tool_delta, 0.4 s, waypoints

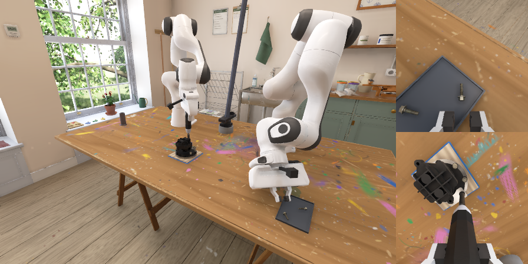R -49 299 953, 0 100 0, -30 0 95, 30. L 284 442 510, 6 71 -70, -100 0 -9, 16. Camera 1252, 0 37 93, 100 0 0

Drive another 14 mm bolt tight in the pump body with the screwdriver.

R500501505500501500470 L500500500501500501501
